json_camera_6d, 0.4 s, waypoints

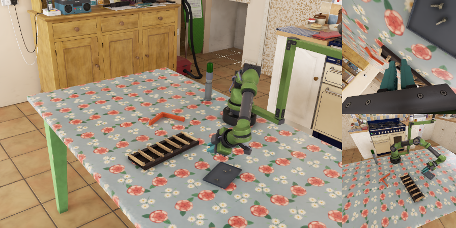R 160 134 1423, -39 31 87, -19 90 -40, 13. Camera 814, 2 -90 -43
{"arm": {"position": [0.160, 0.134, 1.423], "rotation": [0.902, 0.320, 0.290, -0.190, 0.896, -0.401], "gripper": 0.013}}

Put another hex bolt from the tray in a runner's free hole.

{"arm": {"position": [0.182, 0.152, 1.407], "rotation": [0.754, 0.656, 0.009, -0.545, 0.634, -0.549], "gripper": 0.013}}
